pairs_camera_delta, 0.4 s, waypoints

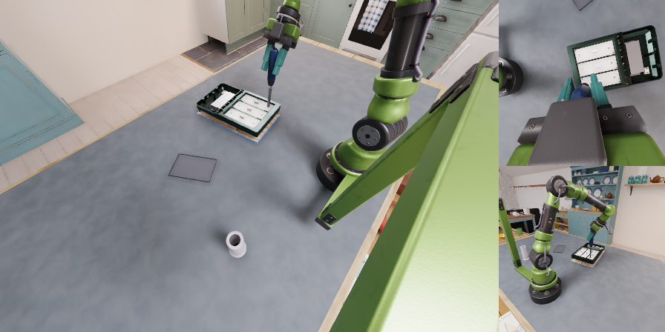R 70 -323 588, -30 81 51, -81 -50 32, 33. Camera 533, 0 -55 -84

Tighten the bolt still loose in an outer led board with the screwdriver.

position x=-1 y=+3 z=+2 rotation rx=+0.2 ry=-0.1 rz=+0.0 grip=-32
